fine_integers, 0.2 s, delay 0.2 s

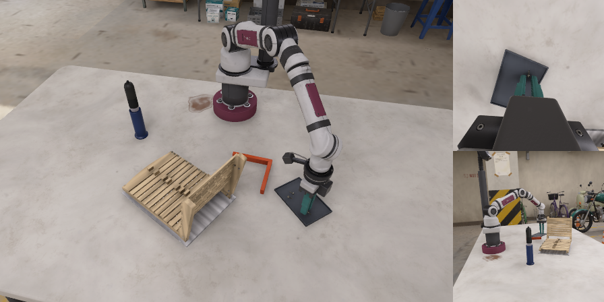R 434 292 21, -1 -1 -100, 87 -50 0, 11. Camera 993 191 765, -69 -16 -70, -22 98 -1
43358,29158,2083,27144,15722,-162,1112

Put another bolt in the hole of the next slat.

43371,29252,3070,27143,15732,-142,1112
